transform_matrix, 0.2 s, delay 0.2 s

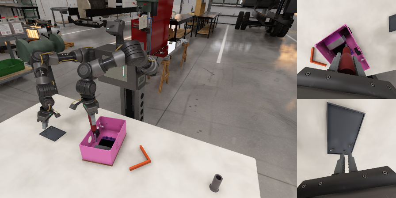R 595 -265 58, 20 -21 -96, 90 43 9, 11. L 554 138 237, 0 1 -100, -50 -87 -1, 35. Base. Camera 1080 709 838, -78 -35 -53, -43 90 4
right matrix: -0.395 0.897 0.195 0.595 0.877 0.432 -0.211 -0.265 -0.273 0.088 -0.958 0.058; gripper: 0.011
left matrix: 0.866 -0.500 0.004 0.554 -0.500 -0.866 0.014 0.138 -0.003 -0.014 -1.000 0.237; gripper: 0.035
base: 0.000 0.000 0.000

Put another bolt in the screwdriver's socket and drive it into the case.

right matrix: -0.418 0.887 0.198 0.603 0.805 0.463 -0.371 -0.283 -0.420 0.005 -0.907 0.041
left matrix: 0.866 -0.500 0.004 0.554 -0.500 -0.866 0.014 0.138 -0.004 -0.014 -1.000 0.221; gripper: 0.022
